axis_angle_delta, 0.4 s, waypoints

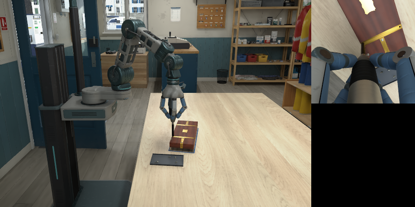R 501 -241 921, -2 -5 -100, 12 -99 5, 23, tips 0 -26 155, 28 0 156, 0 16 156, -15 0 156. Base. Camera 430 -1495 1374, -1 95 -30, 100 1 -1

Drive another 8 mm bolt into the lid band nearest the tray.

position: -0.1 0.0 0.5; rotation: -0.08 0.92 -0.38 0.3; gripper: 0.8; thumb: -0.1 2.6 -1.4; index: -3.9 -1.0 -2.5; middle: -0.6 -3.1 -2.2; ring: 3.6 -1.0 -2.7
